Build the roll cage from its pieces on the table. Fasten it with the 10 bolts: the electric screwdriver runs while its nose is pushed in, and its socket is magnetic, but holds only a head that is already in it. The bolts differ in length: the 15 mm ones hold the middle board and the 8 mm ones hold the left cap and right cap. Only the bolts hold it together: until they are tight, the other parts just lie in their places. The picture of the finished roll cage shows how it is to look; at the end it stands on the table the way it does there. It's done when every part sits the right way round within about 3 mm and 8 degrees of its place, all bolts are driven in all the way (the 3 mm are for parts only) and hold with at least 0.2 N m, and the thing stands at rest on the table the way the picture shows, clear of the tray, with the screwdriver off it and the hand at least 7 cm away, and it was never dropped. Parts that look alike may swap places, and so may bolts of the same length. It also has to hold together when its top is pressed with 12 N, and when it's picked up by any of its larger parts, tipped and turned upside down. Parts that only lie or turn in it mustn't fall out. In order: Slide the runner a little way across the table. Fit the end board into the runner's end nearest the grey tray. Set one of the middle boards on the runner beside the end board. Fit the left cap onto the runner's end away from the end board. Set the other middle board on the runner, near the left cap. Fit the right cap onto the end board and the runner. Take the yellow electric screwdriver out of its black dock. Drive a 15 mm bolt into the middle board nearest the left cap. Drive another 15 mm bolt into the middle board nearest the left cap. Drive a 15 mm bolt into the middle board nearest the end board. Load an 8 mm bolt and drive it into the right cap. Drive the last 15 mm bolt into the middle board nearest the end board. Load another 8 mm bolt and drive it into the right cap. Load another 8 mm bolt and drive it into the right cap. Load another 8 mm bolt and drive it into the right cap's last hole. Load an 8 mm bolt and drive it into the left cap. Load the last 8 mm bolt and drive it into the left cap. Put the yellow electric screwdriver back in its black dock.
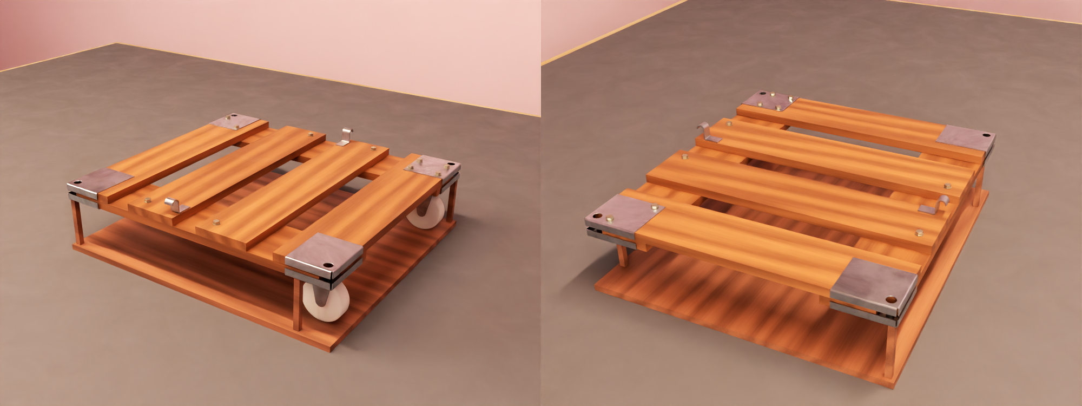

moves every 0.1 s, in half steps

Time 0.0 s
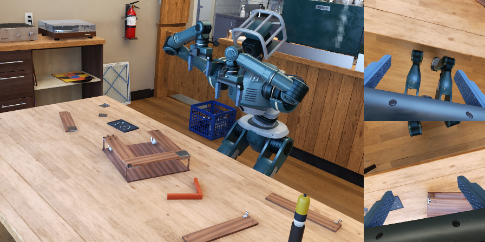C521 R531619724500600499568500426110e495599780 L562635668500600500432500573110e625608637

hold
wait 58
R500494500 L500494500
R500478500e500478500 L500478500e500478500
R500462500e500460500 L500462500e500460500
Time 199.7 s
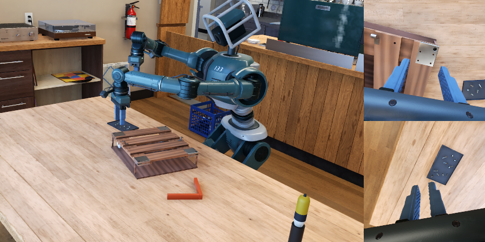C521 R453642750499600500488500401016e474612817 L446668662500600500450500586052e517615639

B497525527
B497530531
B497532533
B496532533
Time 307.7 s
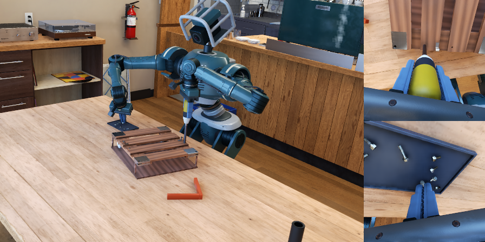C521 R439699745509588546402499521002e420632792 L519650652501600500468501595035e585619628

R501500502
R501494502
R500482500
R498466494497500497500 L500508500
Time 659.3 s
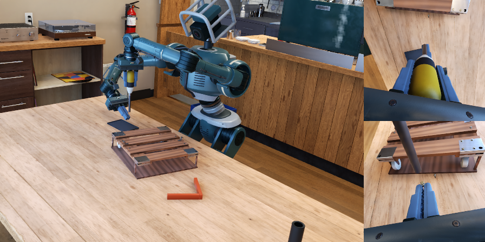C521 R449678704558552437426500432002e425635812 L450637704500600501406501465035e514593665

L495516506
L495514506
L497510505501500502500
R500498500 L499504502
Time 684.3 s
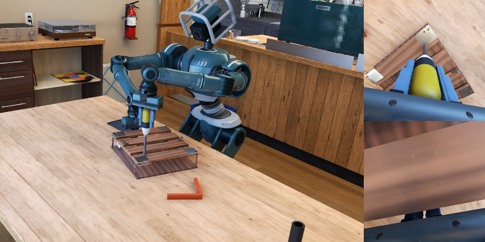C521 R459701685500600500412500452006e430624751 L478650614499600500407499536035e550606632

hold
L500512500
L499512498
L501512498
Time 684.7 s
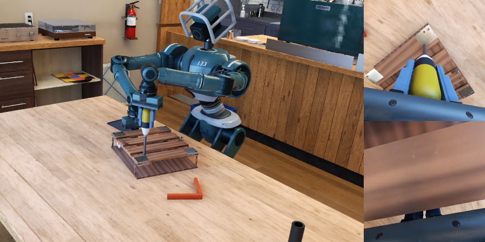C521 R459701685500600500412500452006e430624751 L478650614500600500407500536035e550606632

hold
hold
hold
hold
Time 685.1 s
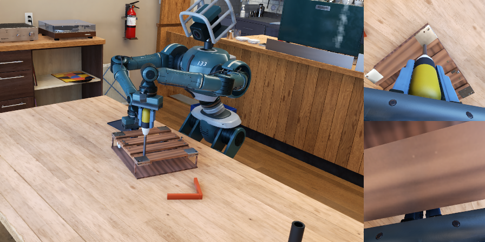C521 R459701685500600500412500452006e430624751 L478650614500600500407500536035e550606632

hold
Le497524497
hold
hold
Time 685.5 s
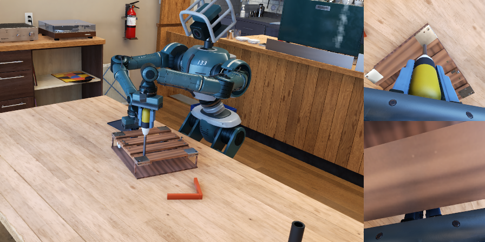C521 R459701685500600500412500452006e430624751 L478650614500600500407500536035e550609632

hold
hold
hold
hold
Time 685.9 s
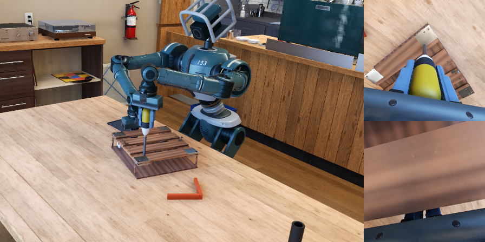C521 R459701685500600500412500452006e430624751 L478650614500600500407500536035e550609632

hold
hold
hold
hold
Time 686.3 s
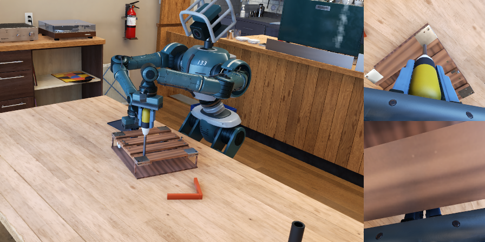C521 R459701685500600500412500452006e430624751 L478650614500600500407500536035e550609632

hold
hold
hold
hold
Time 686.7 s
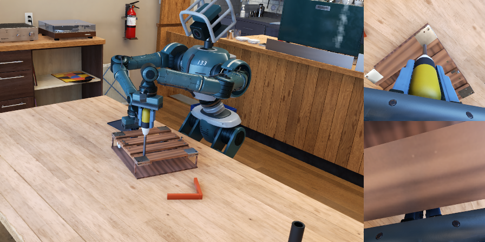C521 R459701685500600500412500452006e430624751 L478650614500600500407500536035e550609632

hold
hold
hold
hold
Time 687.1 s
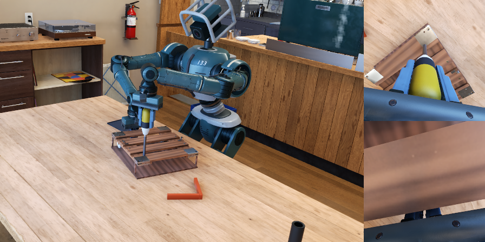C521 R459701685500600500412500452006e430624751 L478650614500600500407499536035e550609632

L502514499
hold
hold
hold
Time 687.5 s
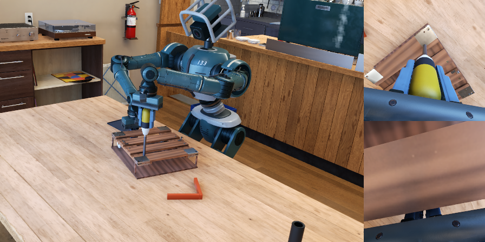C521 R459701685500600500412500452006e430624751 L478650614500600500407500536035e550609632

L504512499
L506512498
hold
L504514499
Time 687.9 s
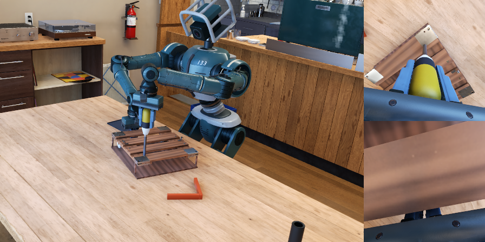C521 R459701685500600500412500452006e430624751 L478650614499600500407499536035e550609632

L502514501
hold
L500514500
L499512496
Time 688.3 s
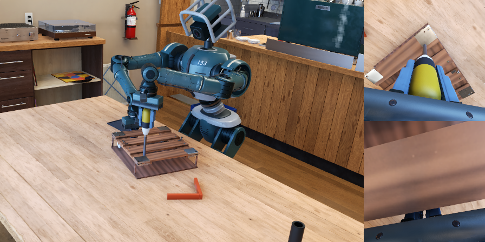C521 R459701685500600500412500452006e430624751 L478650614499600500407500536035e550609632

L501514496
hold
L503512497
L504514499
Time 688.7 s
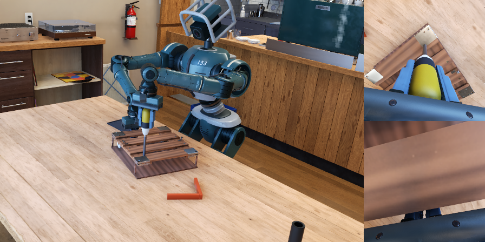C521 R459701685500600500412500452006e430624751 L478650614500600500407499536035e550609632

hold
hold
hold
hold
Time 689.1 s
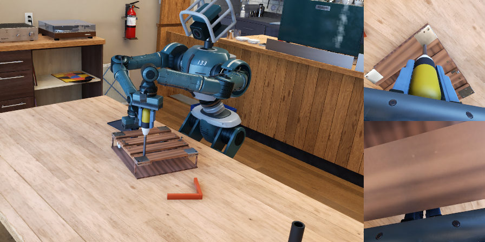C521 R459701685500600500412500452006e430624751 L478650614499600500407499536035e550609632

hold
Le498516499
hold
hold
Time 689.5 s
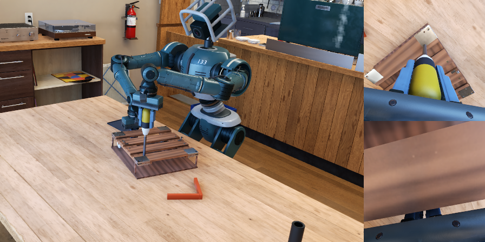C521 R459701685500600500412500452006e430623751 L478650614499600500407499536035e550610632

hold
hold
hold
hold
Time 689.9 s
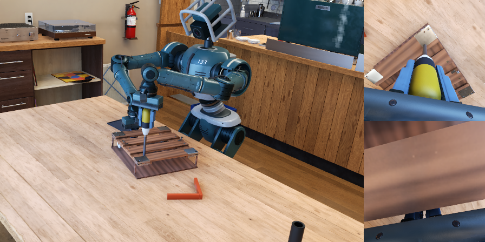C521 R459701685500600500412500452006e430623750 L478650614499600500407499536035e550610632

L504512499
hold
hold
hold
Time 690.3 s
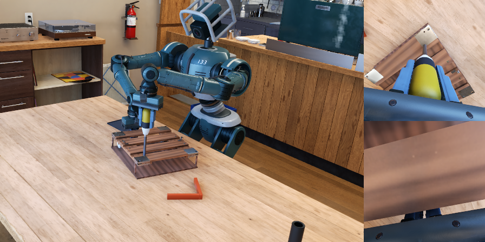C521 R459701685500600500412500452006e430623751 L478650614499600500407499536035e550610632

hold
hold
hold
hold
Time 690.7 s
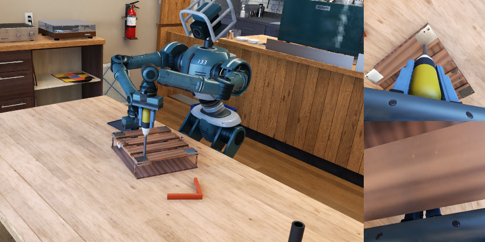C521 R459701685500600500412500452006e430623751 L478650614499600500407499536035e550610632

hold
hold
hold
hold
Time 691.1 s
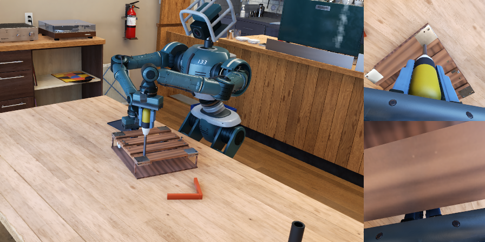C521 R459701685500600500412500452006e430623751 L478650614499600500407499536035e550610632

hold
hold
hold
hold
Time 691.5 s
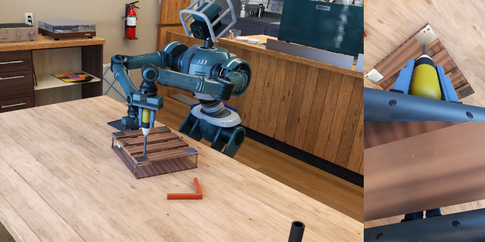C521 R459701685500600500412500452006e430623751 L478650614499600500407499536035e550610632

hold
L502514499
L502512501
hold
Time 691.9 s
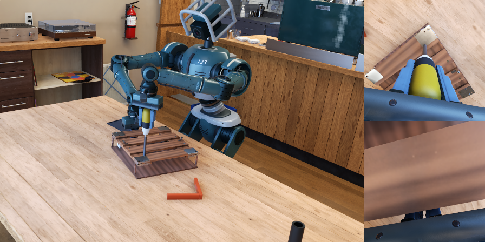C521 R459701685500600500412500452006e430623751 L478650614499600500407500536035e550610632

L499514498
L499514496
L501512496
L505512494
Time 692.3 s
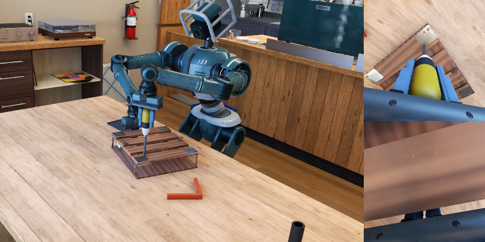C521 R459701685500600500412500452006e430623751 L478650614500600500407500536035e549610632

L505512496
L506514498
L505514503
L502512501
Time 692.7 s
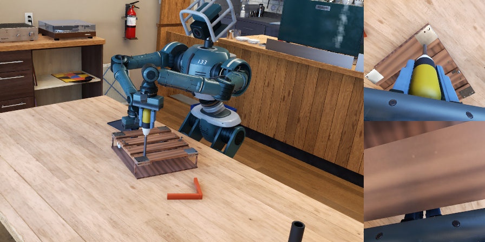C521 R459701685500600500412500452006e430623751 L479650614499600500407499536035e550611631

hold
L499512498
hold
hold
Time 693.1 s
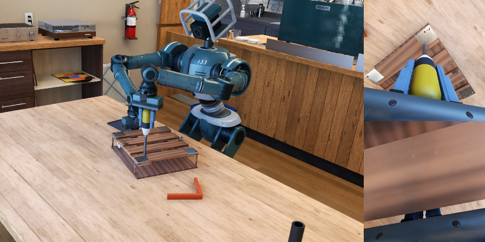C521 R459701685500600500412500452006e430623751 L478650614500600500407500536035e550610632

hold
hold
hold
hold
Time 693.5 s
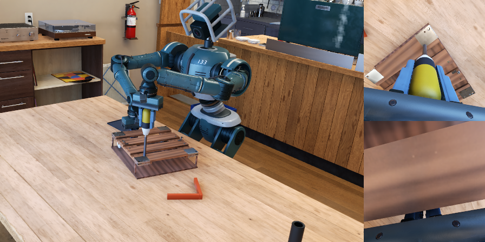C521 R459701685500600500412500452006e430623751 L478650614500600500407500536035e550610632

hold
L502512499
hold
hold
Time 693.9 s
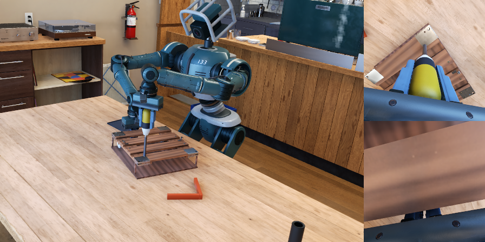C521 R459701685500600500412500452006e430623751 L478650614500600500407500536035e550611632

R498500499
R498496499
R498490501500494500500 L502512499
R499486502500484500500
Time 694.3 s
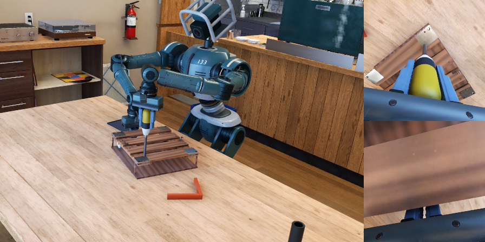C521 R459700685500600500414500449006e430623751 L478651614500600500407500536035e550611632

R493486506500466500500
R491488511500446500500
R487494514500430500500 L501512498
R486498517500420500500
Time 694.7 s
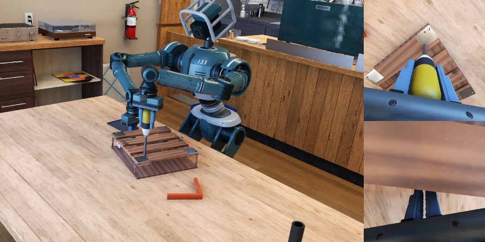C521 R457698688499600500441499419006e428621753 L478651614500600500407500536035e550611632

R486502517500412500500
R487502518500410500500 L502512499
R486504517500420500500
R489506513500434500500
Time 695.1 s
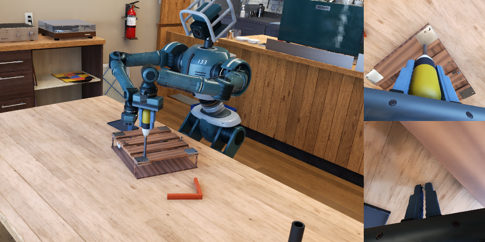C521 R454698691499600499498499400006e426621758 L478651614500600500407500536035e550611632

R494512508500454500500
R497516503500474500500 L502512499
R498514501
R498510501500498500500
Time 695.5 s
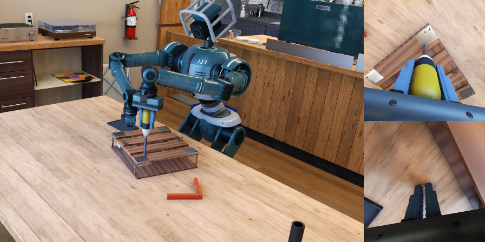C521 R453701692500600499515499401006e426622759 L478651614500600500407500536035e550611632

hold
R498502499500500500515
R499502498500500500506
hold
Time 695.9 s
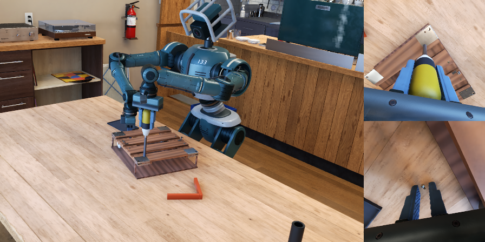C521 R453701692499600499515499401013e426622759 L478651614500600500407500536035e550611632

R500500500
R499496498
R498486499
R498478501500500500497 L502512499
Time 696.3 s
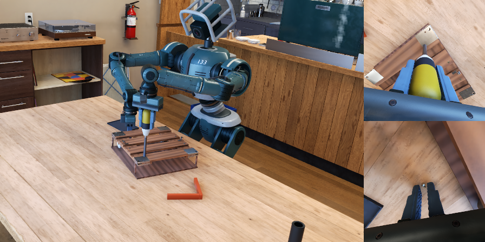C521 R453699692499600499515499401008e426622759 L478651614500600500407500536035e550611632

R496472499e499478502
R494468500 Le498510501
R493472498e499482502
R496482499
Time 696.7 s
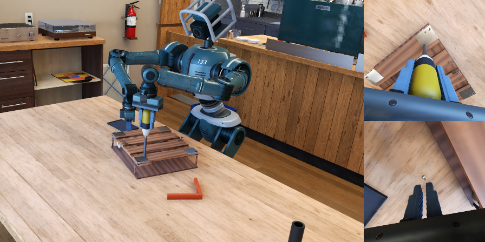C521 R452694693500600499515499401008e425618760 L478651614500600500407500536035e550611632

R497486497
hold
hold
hold
hold
L502514499
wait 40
L502510499
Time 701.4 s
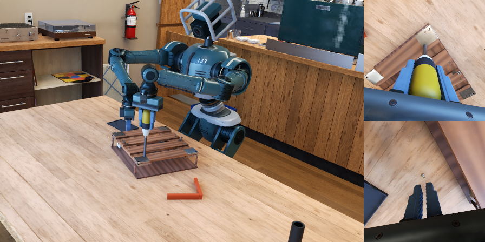C521 R452692692499600499515499401008e425617760 L478651614500600500407500536035e550611631

L502506499
L502498499
L502486499501502498500
L493474506501512498500
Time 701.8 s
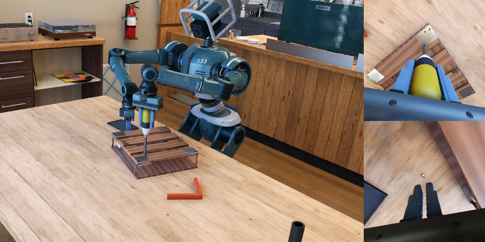C521 R452693692500600499515499401008e425617760 L478650614500600501407500536035e550610632

L482458518499528498500
L462458536498552501500
R500504500500496500500 L445472547500576500500
R499512498500490500500 L438482551499584498500
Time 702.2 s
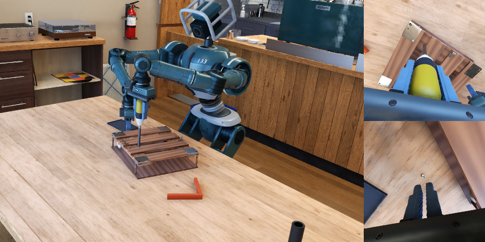C521 R452693692499600499517499402008e425617760 L470642621501600500431501573035e542606635

R500518500500484500500 L437486549499580498500
R500522500500478500500 L453492539500564500500
R499526498500474500500 L468494526500544500500
R499522496500476500500 L485496513500524500500
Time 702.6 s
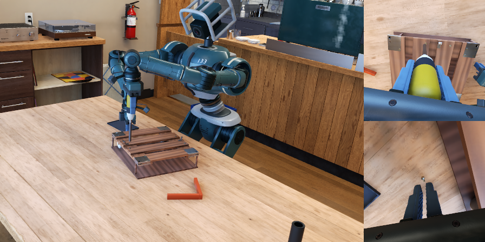C521 R452698692500600499533500406008e426619759 L461641629502600499466501594035e532604641

R501516498500482500500
R500510500
R500504500500498500500
hold
hold
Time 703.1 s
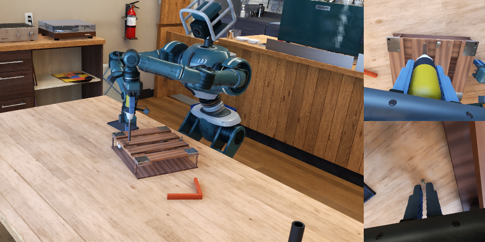C521 R452699692500600499538500408008e426621758 L461641629502600499468501595035e531604642

hold
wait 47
R501500502 L500502500
R502504501 L504512501501500502500
R502506501 L506522500
